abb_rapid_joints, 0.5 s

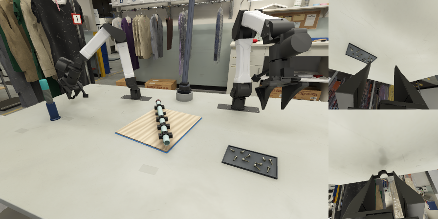R joints -55 6 124 16 117 32, 230 -640 40, -8 -67 -74, 100 -9 -3, 49. L joints -23 -13 116 53 88 -4, 313 402 126, 40 13 -91, -31 95 0, 61. Camera 971 268 381, -84 -35 -41, -37 93 -4
T_ROB_R: MoveAbsJ [-54.8,6.2,123.6,16.2,116.9,31.6], vmax, fine, tool0;
T_ROB_R: g_MoveTo 48.6;
T_ROB_L: MoveAbsJ [-22.7,-13.4,116.1,52.6,87.8,-4.2], vmax, fine, tool0;
T_ROB_L: g_MoveTo 61.4;

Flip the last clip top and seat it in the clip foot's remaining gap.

T_ROB_R: MoveAbsJ [-52.8,8.9,106.8,49.4,99.1,25.2], vmax, fine, tool0;
T_ROB_R: g_MoveTo 45.5;
